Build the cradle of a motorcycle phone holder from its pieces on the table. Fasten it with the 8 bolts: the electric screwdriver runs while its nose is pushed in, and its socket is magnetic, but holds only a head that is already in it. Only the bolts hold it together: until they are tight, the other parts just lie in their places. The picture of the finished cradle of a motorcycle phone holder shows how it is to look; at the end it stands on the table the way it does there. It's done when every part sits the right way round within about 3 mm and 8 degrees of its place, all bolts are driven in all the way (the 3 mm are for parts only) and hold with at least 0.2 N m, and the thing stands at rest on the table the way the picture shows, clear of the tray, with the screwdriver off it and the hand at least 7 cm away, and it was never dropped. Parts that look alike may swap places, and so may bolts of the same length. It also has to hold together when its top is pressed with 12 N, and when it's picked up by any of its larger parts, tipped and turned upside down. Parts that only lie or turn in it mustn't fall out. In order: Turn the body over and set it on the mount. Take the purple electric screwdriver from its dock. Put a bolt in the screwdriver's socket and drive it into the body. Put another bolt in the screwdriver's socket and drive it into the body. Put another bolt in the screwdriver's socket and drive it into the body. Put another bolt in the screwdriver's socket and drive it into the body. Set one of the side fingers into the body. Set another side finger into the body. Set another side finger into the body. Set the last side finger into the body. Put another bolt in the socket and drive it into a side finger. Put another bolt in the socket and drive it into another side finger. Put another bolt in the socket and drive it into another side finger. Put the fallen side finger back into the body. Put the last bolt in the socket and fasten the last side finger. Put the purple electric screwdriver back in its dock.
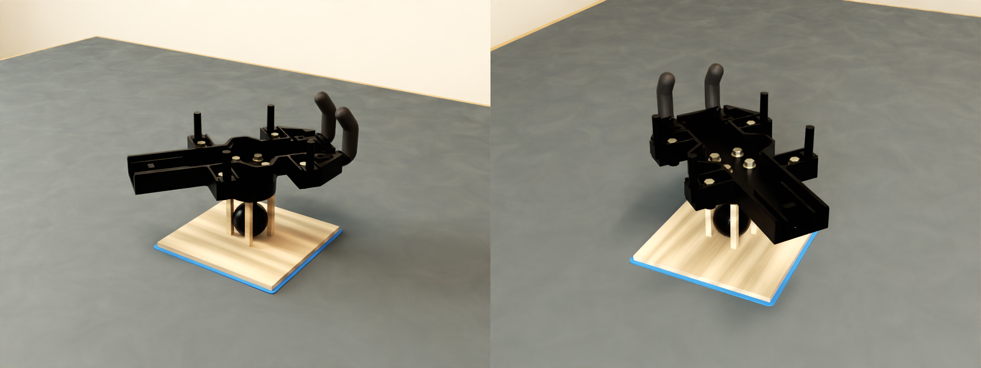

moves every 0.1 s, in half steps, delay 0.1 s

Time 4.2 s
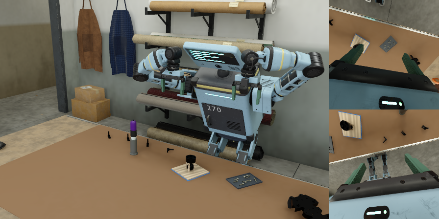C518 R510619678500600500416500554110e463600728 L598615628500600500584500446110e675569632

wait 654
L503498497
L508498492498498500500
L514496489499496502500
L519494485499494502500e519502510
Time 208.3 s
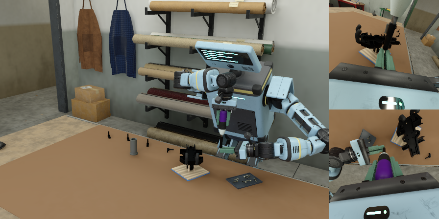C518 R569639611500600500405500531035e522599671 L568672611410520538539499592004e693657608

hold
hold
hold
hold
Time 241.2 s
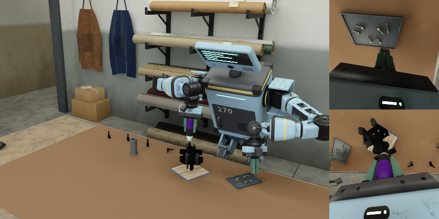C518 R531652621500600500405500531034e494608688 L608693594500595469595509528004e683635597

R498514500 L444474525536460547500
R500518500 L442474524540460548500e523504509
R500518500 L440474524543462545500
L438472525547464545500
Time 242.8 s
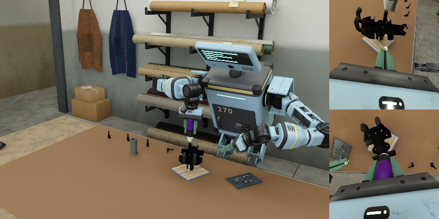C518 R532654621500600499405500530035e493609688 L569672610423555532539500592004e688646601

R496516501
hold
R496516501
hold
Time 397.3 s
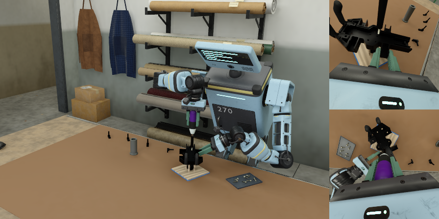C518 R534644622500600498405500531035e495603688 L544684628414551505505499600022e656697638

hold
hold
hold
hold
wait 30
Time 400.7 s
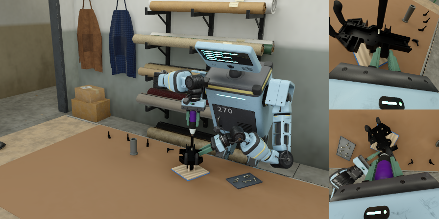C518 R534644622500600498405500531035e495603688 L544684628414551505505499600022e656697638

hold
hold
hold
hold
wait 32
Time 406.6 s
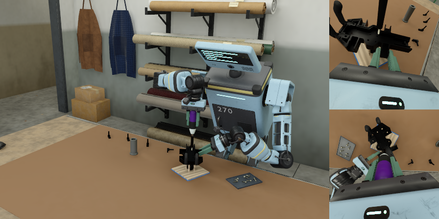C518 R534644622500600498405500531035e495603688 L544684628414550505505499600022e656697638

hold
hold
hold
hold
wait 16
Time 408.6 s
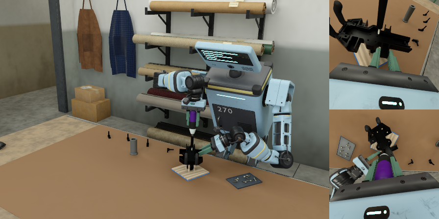C518 R534644622500600498405500531035e495603688 L544684628414550505505499600022e656697638

hold
hold
hold
hold
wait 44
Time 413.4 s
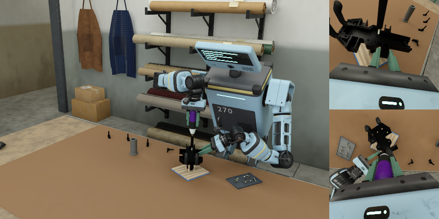C518 R534644622500600498405500531035e495603688 L544684628414550505505499600022e656697638

hold
hold
hold
hold
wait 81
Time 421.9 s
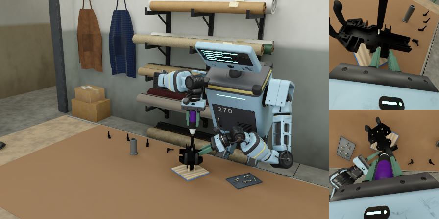C518 R534644622500600498405500531035e495603688 L544684628414550505505499600022e656697638

hold
hold
hold
hold
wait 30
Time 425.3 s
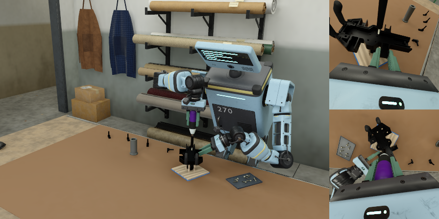C518 R534644622500600498405500531035e495603688 L544684628414550505505499600022e656697638

hold
hold
hold
hold
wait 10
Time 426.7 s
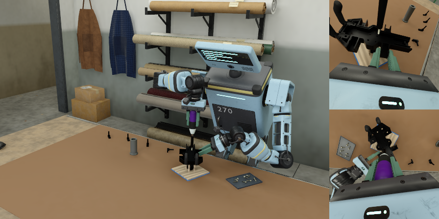C518 R534644622500600498405500531035e495603688 L544684628414550505505499600022e656697638

hold
hold
hold
hold
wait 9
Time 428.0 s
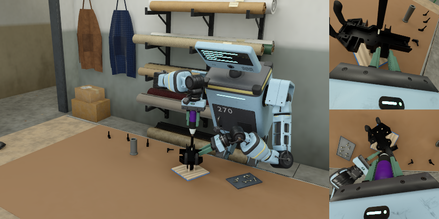C518 R534644622500600498405500531035e495603688 L544684628414550505505499600022e656697638

hold
hold
hold
hold
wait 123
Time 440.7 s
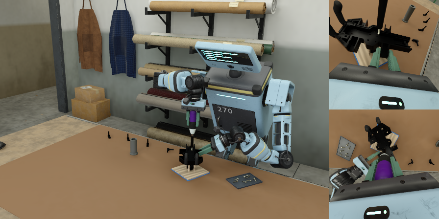C518 R534644622500600498405500531035e495603688 L544684628414550505505500600022e656697638

hold
hold
hold
hold
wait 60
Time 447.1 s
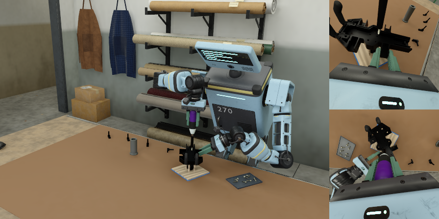C518 R534644622500600498405500531035e495603688 L544684628414550505505500600022e656697638

hold
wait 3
L500500502
L502500501e495506513
hold
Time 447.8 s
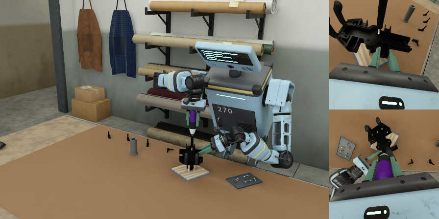C518 R534644622500600498405500531035e495603688 L544684628414550505505500600022e656697638

hold
hold
hold
hold
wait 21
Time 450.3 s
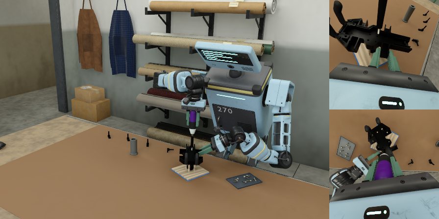C518 R534644622500600498405500531035e495604688 L544684628414550505505500600022e655698640

hold
hold
hold
hold
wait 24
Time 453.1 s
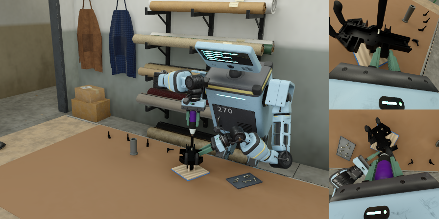C518 R534644622500600498405500531035e495604688 L544684628414550505505500600022e655698640

hold
hold
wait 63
L502502500e496504511
Le494508518
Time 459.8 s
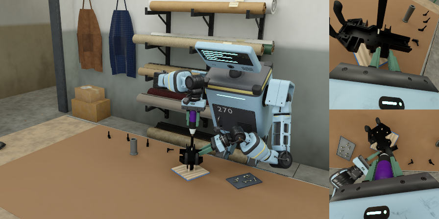C518 R534644622500600498405500531035e495604688 L544684628414550505505500600022e655698640

hold
hold
hold
hold
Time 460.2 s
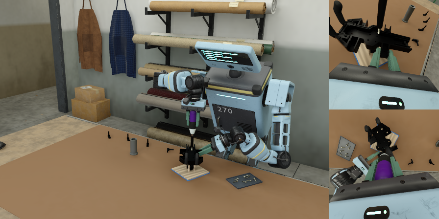C518 R534644622500600498405500531035e495604688 L544685628413550505506500600022e655699642

hold
hold
hold
hold
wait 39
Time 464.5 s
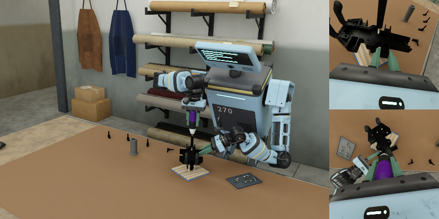C518 R534644622500600498405500531035e495604688 L544685628414550505506500600022e655699642

hold
hold
hold
hold
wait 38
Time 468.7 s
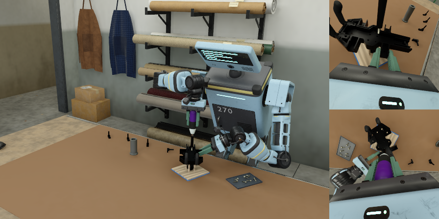C518 R534644622500600498405500531035e495604688 L544685628414550505506500600022e655699642

hold
hold
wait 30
R498498500
R489502498
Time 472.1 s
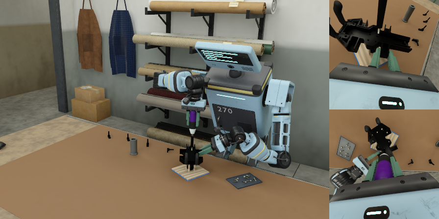C518 R534644622500600498405500531035e495604688 L544685628414550505506500600022e655699642

R481506498
R481512498
R487514499
R496514499
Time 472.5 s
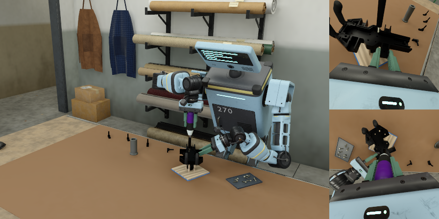C518 R531646622500600498405500531035e494605689 L544685628414550505506500600022e655699642

R500512498
R502510500
R500506500
R500502500
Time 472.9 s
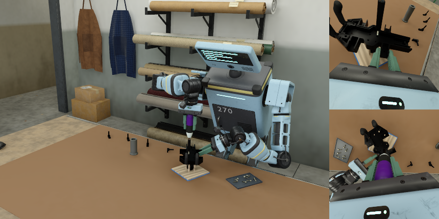C518 R530649622500600498405500531035e493606689 L544685628414550505506500600022e655699642

hold
hold
hold
hold
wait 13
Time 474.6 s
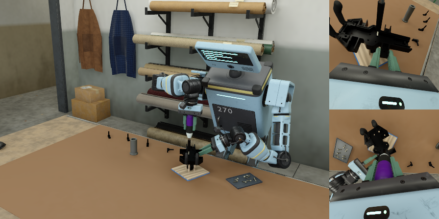C518 R530649622500600498405500531035e493607689 L544685628414550505506500600022e655699642

hold
hold
hold
hold
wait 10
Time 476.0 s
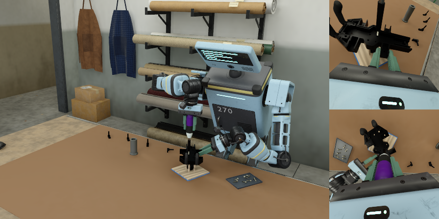C518 R530649622500600498405500531035e493607689 L544685628414550505506500600022e655699642

hold
hold
hold
hold
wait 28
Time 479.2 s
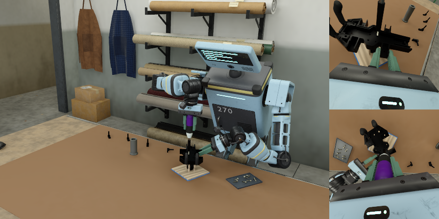C518 R530649622500600498405500531035e493607689 L544685628414550505506500600022e655699642

hold
hold
hold
hold
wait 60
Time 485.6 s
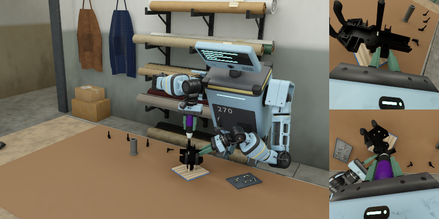C518 R530649622500600498405500531035e493607689 L544685628414550505506500600022e655699642

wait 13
R500500500
R500502500
R500504500
R500508500
R500508500
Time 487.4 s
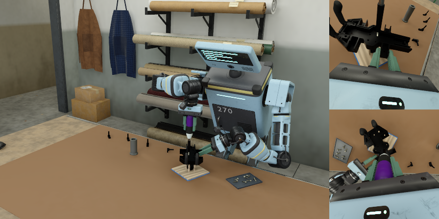C518 R530650622500600498405500531035e493607689 L544685628414550505506500600022e655699642

R500504500
hold
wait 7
R502500500
R502504500
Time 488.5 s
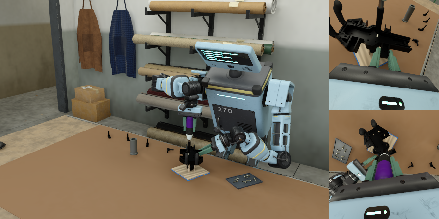C518 R530652622500600498405501531035e493608689 L544685628414550505506500600022e655699642

hold
hold
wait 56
R500500500
R500504498
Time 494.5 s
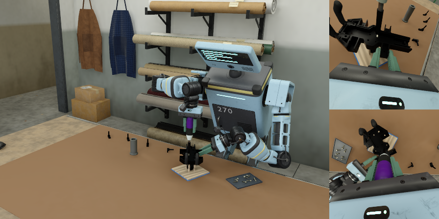C518 R531652621500600498405500531035e493608689 L544685628414550505506500600022e655699642

R500508500
R502510500
R500510500
R502514500
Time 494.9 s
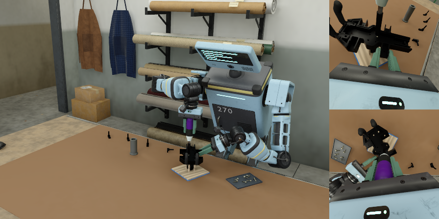C518 R531654621499600498405500531035e493609689 L544685628414550505505500600022e655699642

R500516500
R502514500
R500512500
R500514500
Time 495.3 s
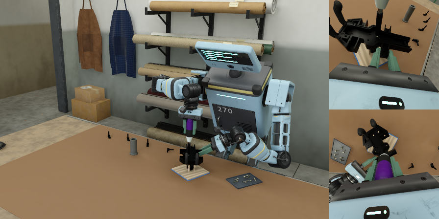C518 R531655621499600498405500531035e492609689 L544685628414550505505500600022e655699642

hold
hold
R500514500
hold
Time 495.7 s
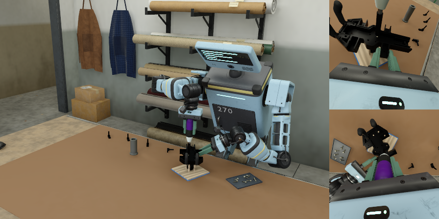C518 R531655621499600498405500531035e492609689 L544685628414550504505500600022e655699642

R500514500
R500514500
R500514500
hold
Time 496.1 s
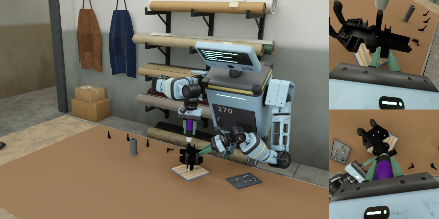C518 R531655621499600498405500531035e492610689 L544685628414550504505500600022e655699642

R500514500
hold
R500514500
hold
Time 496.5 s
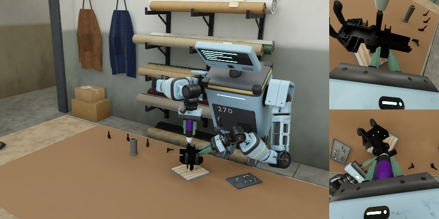C518 R531655621499600498405500531035e492610689 L544685628414550504505500600022e655699642

R500514500
hold
R500514500
R500514500
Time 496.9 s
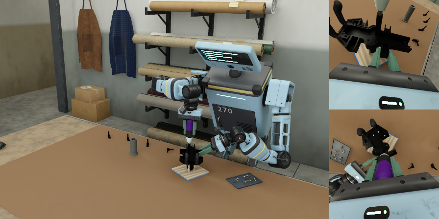C518 R530655621499600498405500531035e492610689 L544685628414550505505500600022e655699642

hold
R500514500
hold
R500514500
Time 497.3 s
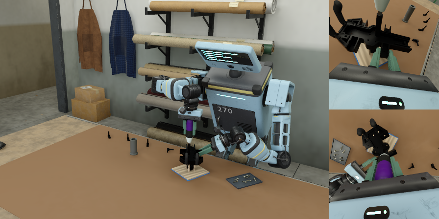C518 R530656621499600498405500531035e492610689 L544685628414550505505500600022e655699642

hold
hold
hold
hold
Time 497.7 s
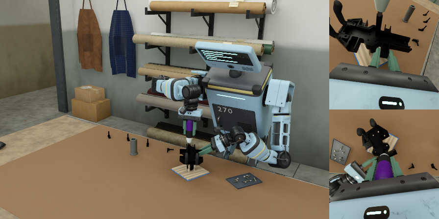C518 R530656621499600498405500531035e492610689 L544685628414550505505500600022e655699642

hold
hold
hold
hold
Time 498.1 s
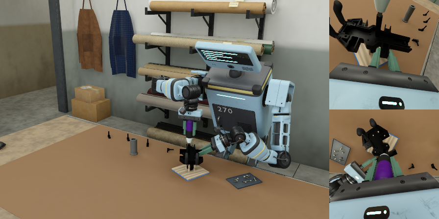C518 R530656621499600498405500531035e492610689 L544685628414550505505500600022e655699642

hold
hold
hold
hold
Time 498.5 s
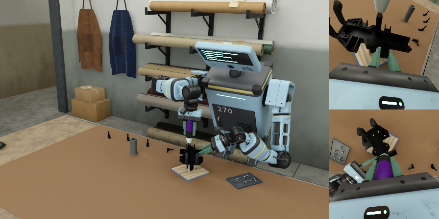C518 R530656621499600498405500530035e492610689 L544685628414550505505500600022e655699642

hold
hold
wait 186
L502500500500500500514
R500502500 L502500500500500500509
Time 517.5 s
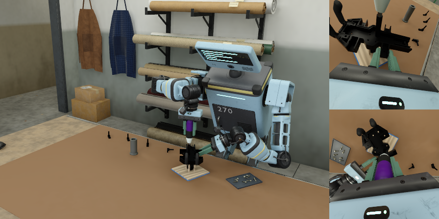C518 R530656621499600498405500531035e492610689 L544685628414550505505500600022e655699642

R500494502
R500492502
R500490502
R500480502 L516490498e500504510
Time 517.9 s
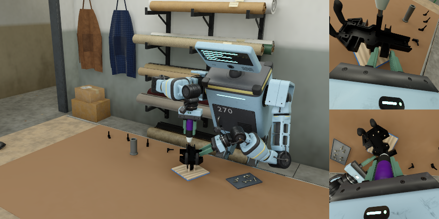C518 R530655621500600498405500531035e492610689 L545685628414550505505500600031e655699642

R504470501 L536478498e505508521
R519464496 L556476493499502494500e505508521
R538458487 L568482482494504485482e501504514
R561456480 L577500468487508472500e495498495
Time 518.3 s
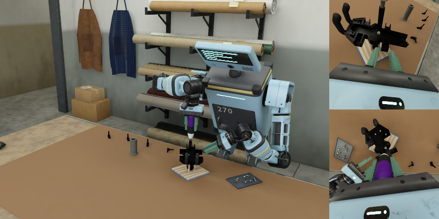C518 R533649621500600498405501531035e494607688 L553681627415553505506501600031e656701646

R580460473 L586518455478514460500e507484459
R587464470 L591528448471526453500e536464418
R587466470 L592528444466534452500
R585470470 L590528444467540454500e555442411
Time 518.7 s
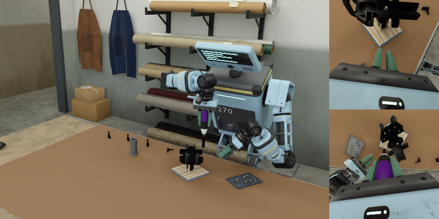C518 R550641615500600498405500531035e505602679 L572684617435576504523514596013e659697638

R584474474 L583526450469546456500e566428411
R569480480 L579524453470552460500e575408409
R548486485 L576522454475554461500e573400417
R525494492 L572520457479556464500e560400431
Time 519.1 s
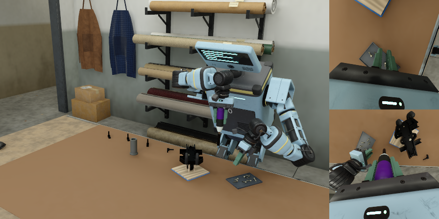C518 R567636610500600498405500531035e520598672 L590690606463593502560522577013e673682618

R508496498 L567516460482558465500e546412448
L563514463487558468500e529430465
L559510464491556469500e518440473
L547508473494546475500e512452479
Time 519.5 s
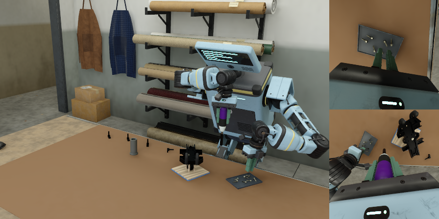C518 R569635610500600498405501531035e523597671 L604694598489599501590510541013e684663607

L533504482498534482500e509462484
L518504490500520490500
hold
hold
